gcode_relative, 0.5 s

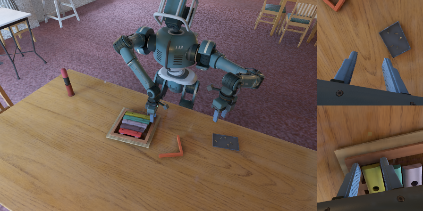R 403 34 801, 0 0 -100, 98 18 0, 37. L 451 410 1028, 0 -1 -100, -87 50 0, 46. Base. Camera 1203 427 1718, -67 -30 -67, -43 90 3

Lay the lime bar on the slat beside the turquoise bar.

T1 G91 G1 X-1.3 Y4.3 Z-0.4
